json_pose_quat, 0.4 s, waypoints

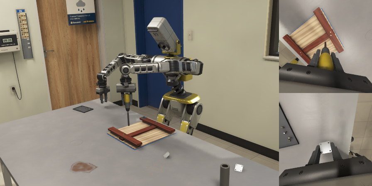R 321 -485 805, 0 0 -100, -100 -4 0, 33. L 591 89 977, 1 1 -100, 57 -82 0, 34. Base. Camera 1711 1307 1529, -68 -67 -29, -69 72 -5
{"right": {"position": [0.321, -0.485, 0.805], "rotation": [0.001, -0.720, 0.694, 0.001], "gripper": 0.033}, "left": {"position": [0.591, 0.089, 0.977], "rotation": [0.004, -0.954, -0.299, -0.007], "gripper": 0.034}, "base": [0.000, 0.000, 0.000]}

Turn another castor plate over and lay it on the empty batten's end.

{"right": {"position": [0.320, -0.485, 0.853], "rotation": [0.001, -0.721, 0.693, 0.003], "gripper": 0.000}, "left": {"position": [0.591, 0.089, 0.978], "gripper": 0.025}}
